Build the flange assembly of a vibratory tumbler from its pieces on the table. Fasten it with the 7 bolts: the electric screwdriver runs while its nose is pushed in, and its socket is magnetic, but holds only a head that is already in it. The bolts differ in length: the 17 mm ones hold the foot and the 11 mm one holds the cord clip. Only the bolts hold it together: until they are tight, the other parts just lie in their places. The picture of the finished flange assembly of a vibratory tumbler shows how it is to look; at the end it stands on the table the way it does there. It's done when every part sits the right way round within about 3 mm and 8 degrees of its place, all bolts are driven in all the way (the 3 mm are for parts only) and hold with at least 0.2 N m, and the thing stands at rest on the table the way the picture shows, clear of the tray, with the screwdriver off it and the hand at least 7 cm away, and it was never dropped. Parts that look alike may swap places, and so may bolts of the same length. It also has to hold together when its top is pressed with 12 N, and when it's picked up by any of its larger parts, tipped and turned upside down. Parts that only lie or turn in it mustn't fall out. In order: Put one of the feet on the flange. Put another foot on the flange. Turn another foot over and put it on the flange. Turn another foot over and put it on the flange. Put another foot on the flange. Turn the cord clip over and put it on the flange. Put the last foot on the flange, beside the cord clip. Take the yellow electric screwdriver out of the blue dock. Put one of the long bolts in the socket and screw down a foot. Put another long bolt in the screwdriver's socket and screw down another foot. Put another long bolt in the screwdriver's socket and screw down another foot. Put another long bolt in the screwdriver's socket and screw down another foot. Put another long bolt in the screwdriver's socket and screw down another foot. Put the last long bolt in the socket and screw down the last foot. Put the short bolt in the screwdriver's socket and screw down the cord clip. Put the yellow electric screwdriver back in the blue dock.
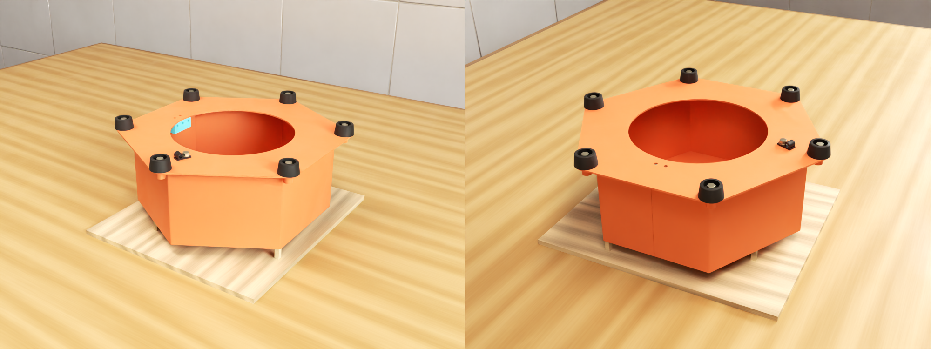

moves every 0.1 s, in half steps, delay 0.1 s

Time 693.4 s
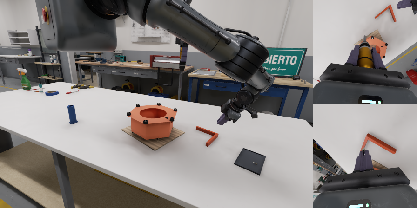C520 R586588441475582551489550414003e555508357 L543519485502600500503500400036e469429497

R453472543529436475500 L500510503
R454470545529436475500
R457470545530438474500 L500498500
R458470546535438473500
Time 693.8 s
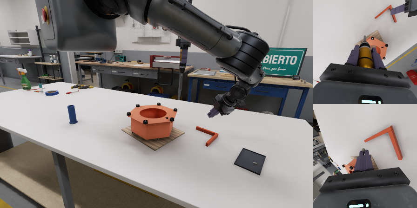C520 R575582450465577553539564434003e557506359 L543521485502600500503500400036e469430497

R457474542536440472500
R457476542538442473500
R455474543539442472500
R457470545541444471500
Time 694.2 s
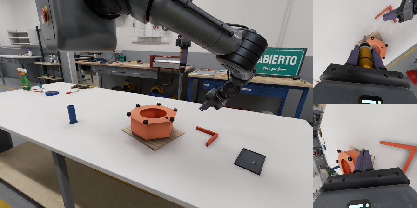C520 R567577457457571555571565473003e558504363 L543521485502600500503500400036e469430497

R457472542542446472500
R457472542544446471500
R455472543545448470500
R455470543546450471500
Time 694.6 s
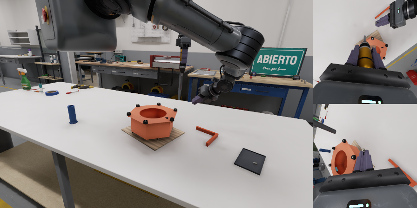C520 R557572467447563557585543532003e559502368 L543521485502600500503500400036e469430497

R457470542548454473500
R460474539545458472500
R465482533539466478500
R469488529528476484500
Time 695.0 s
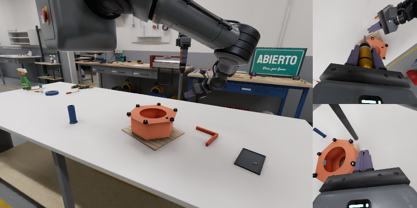C520 R549567475440555558573508568003e559500373 L543521485502600500503500400036e469430497

R477500522513488491500
R485508516
R494506508
R498502501500500500500
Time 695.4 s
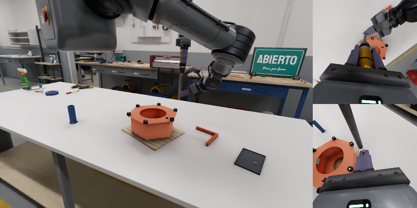C520 R544567480438553558567498574003e559500377 L543521485502600500503500400036e469430497

hold
hold
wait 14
L501498502
L503504503
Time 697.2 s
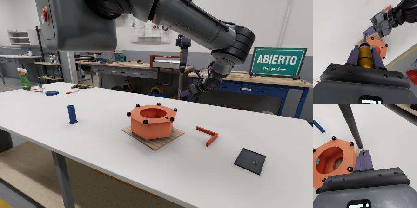C520 R544568480438553558567498574003e558500377 L543521485502600500503500400036e469430497

L505510506
L504508505
L501504502
R500498500
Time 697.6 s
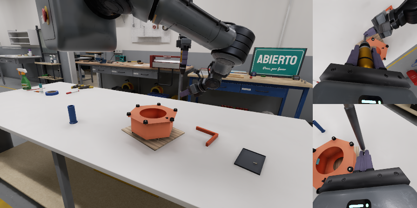C520 R544568480438553558567498574003e558500377 L544523486502600500503500400036e470432497

hold
hold
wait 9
L500500500
L497502500
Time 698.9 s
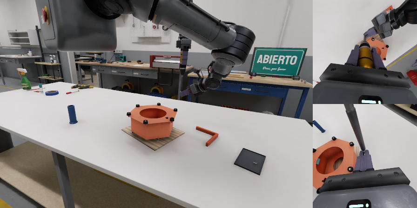C520 R544567480438553558567498574003e559500377 L544523486502600500503500400036e470432497

L497504500
L500504500500498500500
L501502502500486500500
L501500502500472500500
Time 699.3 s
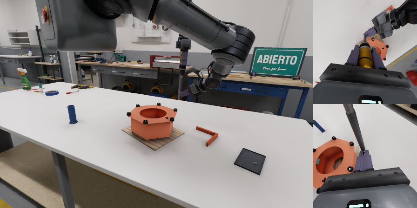C520 R544568479438553557567498574003e558500377 L544524486502600500504500400036e470432498

L501500502500462500500
L501500502500454500500e503508503
L501500502500450500500
R501498502503500500500 L498500501500452500500
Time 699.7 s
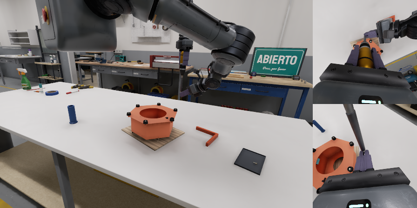C520 R544568480438553557567498574003e558500377 L543524487502600501536500407036e470434498

L498500501500454500500
R502498499 L500502500500462500500
hold
L500502500500502500500
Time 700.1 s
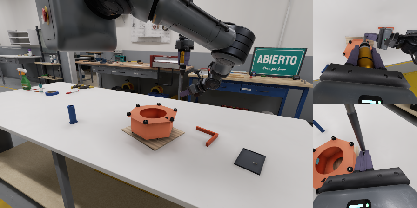C520 R544568480438553558567497574003e558500377 L542524487502600501562500422036e470436500

L500502500501508502500
hold
L500502500
L498502501500500500500
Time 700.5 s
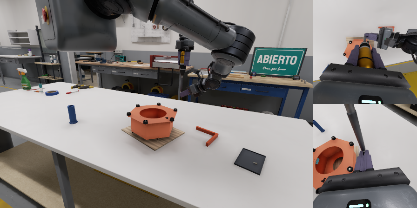C520 R544568479438553558567497574003e558500377 L542524487501600501560500420036e471436500

hold
hold
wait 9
L500502500500498500500
L500500500500494500500
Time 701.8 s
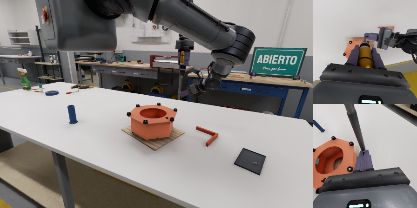C520 R544568480438553558567497574003e558500377 L542524487502600501560500420036e471436500

L500498500500486500500
L500500500500470500500
L501500502498456501500
L501500502498450501500e502498496
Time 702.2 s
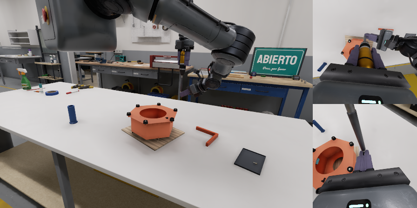C520 R544568479438553558567497574003e558500377 L542524487502600502570500428036e471437501

L501500502500450500500
L500500500500452500500
L500500500500460500500e500500500
L500500500500484500500e498488494
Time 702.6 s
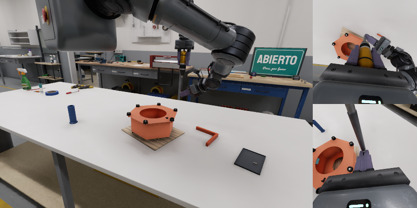C520 R544568479438553558567497574003e558500377 L541524488501600502591500459036e471438501

L500502500500504500500
hold
hold
hold
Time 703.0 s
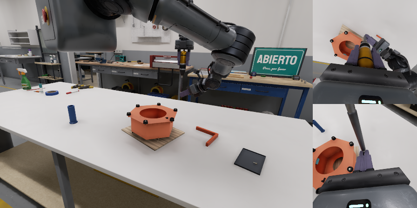C520 R544568479438553558567497574003e559501377 L541524488500600502593500464036e471437500

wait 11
L500500500500496500500
L500498500500490500500
L500498500500478500500
L500500500500462500500
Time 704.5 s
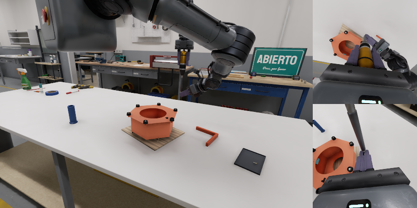C520 R544568480438553558567497574003e559500377 L541524488500600502594500466036e471437500

L500500500500452500500e498498504
L500500500500450500500e497492500
L500498500500452500500
L499496498498454501500e497502503
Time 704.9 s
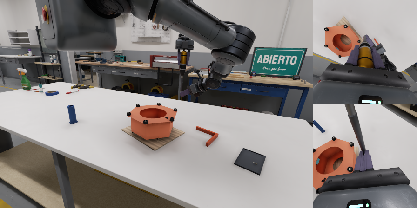C520 R544567480438553558567497574003e558500377 L540524487500600502600500500036e471437501

L500496500497470500500e496492498
L500498500500496500500
L499498498500508500500
hold
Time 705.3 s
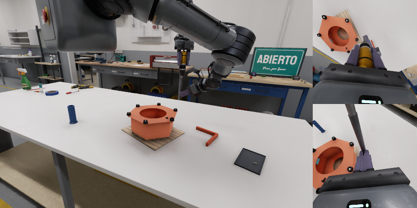C520 R544567479438552558567497574003e559501377 L539525487499600501598500522036e470437501

hold
hold
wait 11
R501502502500500500514 L500500500
R501502502500500500507
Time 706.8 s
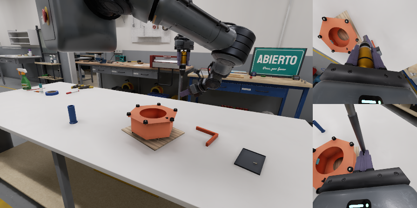C520 R544567479438553558567497574003e559501377 L539525487500600502598500518036e470436501

L500498500
hold
hold
hold
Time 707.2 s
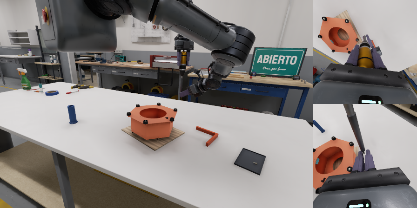C520 R544568480438553558567497574009e558501377 L539525487500600501598500518036e470437501

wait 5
L500486500
L498472501
L500466503e494476492
L501468502
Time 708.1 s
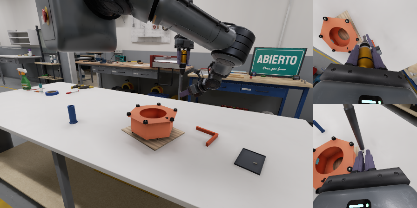C520 R544568480438553558567497574009e558501377 L539522487500600502598500518036e470435501

L503480500
L502490499
hold
hold
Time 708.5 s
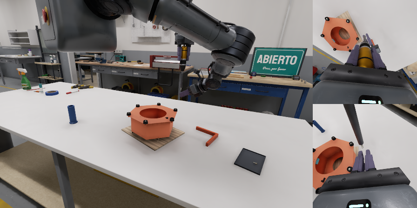C520 R544568480438553558567497574009e558501377 L539518487499600501598500518036e469432499

hold
hold
hold
hold
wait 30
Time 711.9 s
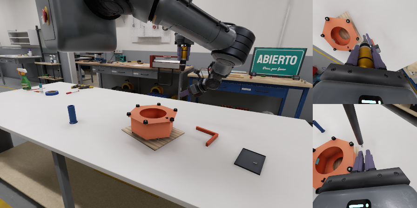C520 R544568480438553558567497574009e558501377 L539518487500600501598500518036e469432499

hold
hold
hold
hold
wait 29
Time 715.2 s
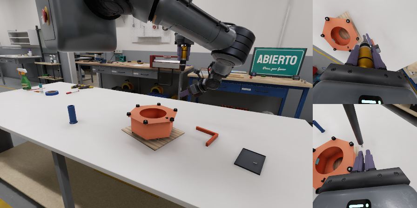C520 R544568480438553558567497574009e558501377 L539518487500600501598500518036e469432499

R502498499498500501500 L499498498
R511494488494504502500 L495502488500506500500
R522492473488508505500 L491508471500512500500
R533504459472520513500 L484516448500522500500
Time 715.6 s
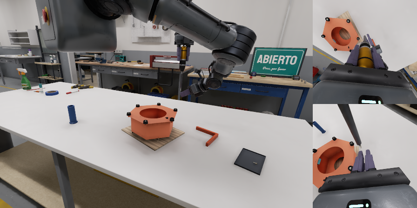C520 R546567478438554558568500573009e559500376 L538519485500600502599500515036e469432500

R541520449454532520500 L477522430500530500500
R543528445448540523500 L473526418500534500500
R546530443447544524500 L469528414500536500500
R545532438447546524500 L469528414500536500500e513498478
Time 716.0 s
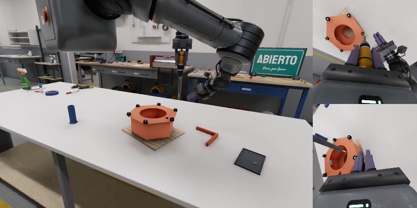C520 R554570467444563553582533548009e560499370 L534524469500600502600500492036e470433498

R545530438448550523500 L468528417498536501500
R546530440447552521500 L467526415498538501500
R546530440449552520500 L467526415500536500500
R544528441453554519500 L470524421500534500500
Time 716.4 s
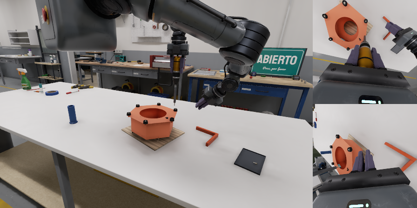C520 R563575454451574546582557497009e560499366 L527531451500600502593500464036e473433493

R543530440453558516500 L475522427500532500500
R546528440455560515500 L481522440500526500500
R546528440458560515500 L488522458500518500500e512506471
R546528440459560514500 L495520478498510501500
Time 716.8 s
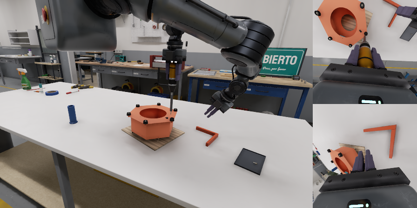C520 R572580442460583539561556444009e560499361 L522537436501600502584500445036e477435485

R546528440461562510500 L498518494
R548528439462564508500 L500510500
R546528437464566507500
R546528437465568506500
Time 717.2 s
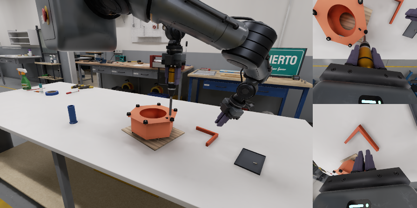C520 R582587430469590530520537409009e559500358 L522540434501600501582500443036e479437483

R546528440469568503500
R547528441470568502500 L501498502502500499500
R549526440472570501500
R549526440475570498500
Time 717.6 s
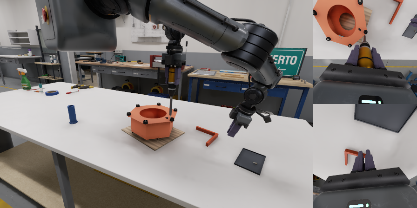C520 R593593418481596521469515406009e558501356 L522540435501600502582500443036e479437483

R548526439476570497500
R544526441479570494500
R541524447481566493500
R534524453485556495500
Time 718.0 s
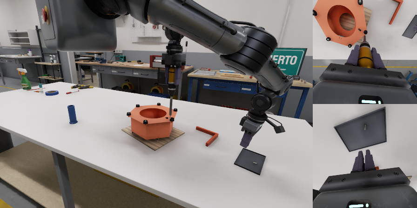C520 R604599405493599512425502434009e557503354 L522540435501600502582500443036e479437483

R527524464490544495500
R517524480493524495500
R505522493497508497500
R500514500
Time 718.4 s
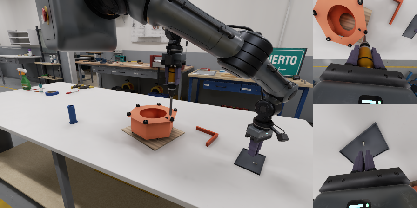C520 R609604399498600506410501457009e556506356 L522540434501600502582500443036e479437483

hold
hold
hold
hold
hold
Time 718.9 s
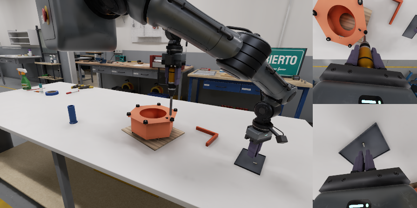C520 R609605398499600506410501457009e556506356 L522540435501600502582500443036e479437483

hold
hold
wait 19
R502506499 L505498506
R503518495500496500500 L513500515
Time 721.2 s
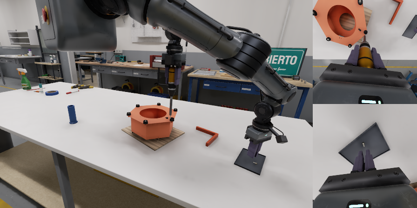C520 R609605398499600506410501457009e556506356 L522540435501600502582500443036e479437483

R504524492 L513504518
R504522492500498500500 L508506512
R500516494 L504506505
R502510499
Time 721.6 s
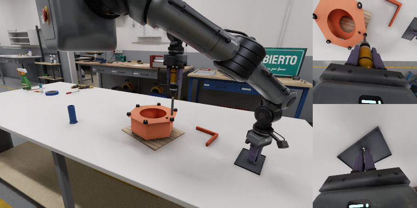C520 R610610397498600506411501455009e555508359 L524541438501600502582500443036e479438484

R502508499
R501506502
R500506500
hold
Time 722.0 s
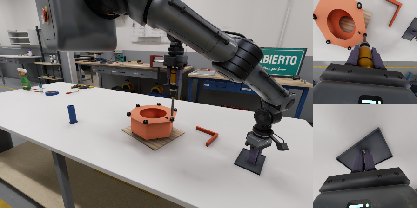C520 R610612397498600506411501455009e555509361 L524542438501600502582500443036e479438484

hold
R500502500500500500491
hold
hold
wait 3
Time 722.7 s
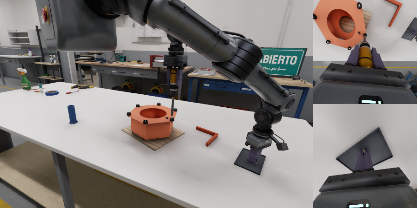C520 R610612397498600506411501455003e555509361 L524542438501600502582500443036e479438484

hold
hold
hold
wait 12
R500492500
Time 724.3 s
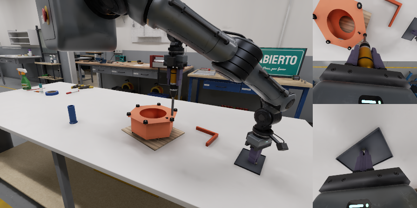C520 R610612397498600506411501455003e555509361 L524542438501600502582500443036e479438484

R502478499
R503470497 L503500500
R502472499 L503502500
R500482500 L500504500
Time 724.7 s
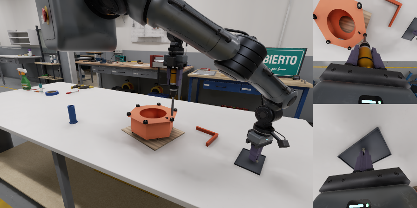C520 R610608397498600506411501455003e556507358 L525542438501600502582500443036e479438484

L500504500
R500498503 L500502500
L500500500
hold
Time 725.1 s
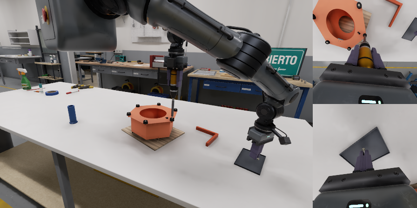C520 R610606397498600506411501455003e556506356 L525543438501600502582500443036e479439484

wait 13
L500500500
L500504500
L500506500
L500506500
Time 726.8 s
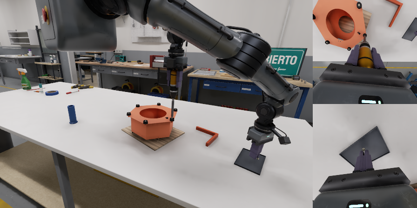C520 R610606397498600506411501455003e556506356 L524544438501600502582500443036e479440484

L500506500
L500504500
hold
hold
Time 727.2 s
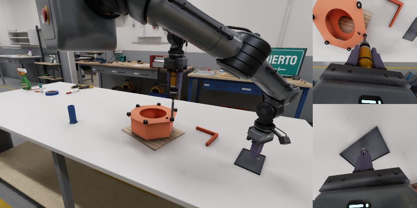C520 R610606397498600506411501455003e556506356 L525545438501600502582500443036e480440483

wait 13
L497502500
L494502500
hold
hold
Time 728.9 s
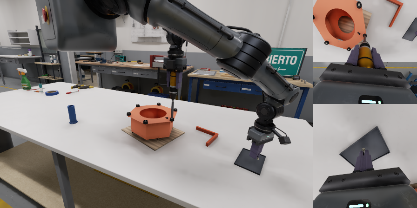C520 R610606397498600506411501455003e556506356 L524545438502600502582500443036e480440484

L497502500
hold
L497502500
hold
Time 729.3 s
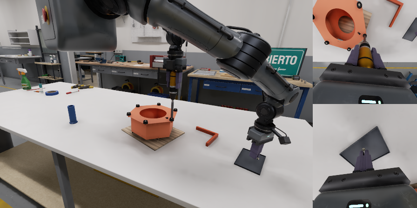C520 R610606397498600506411501455003e556506356 L524545438502600502582500443036e480440484

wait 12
L500502500
L503502500
hold
L502504499
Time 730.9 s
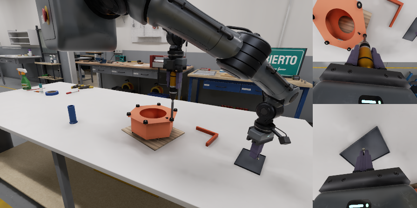C520 R610606397498600506411501455003e556506356 L524545438501600502582500443036e480440484

L500506500
hold
L500506500
hold
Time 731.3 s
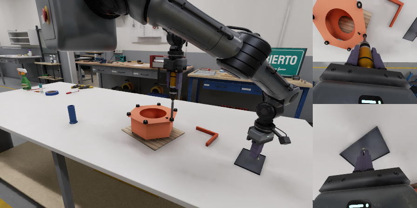C520 R610606397498600506411501455003e556506356 L524545438501600502582500443036e480441484

L500506500
L500506500
L500506500
hold
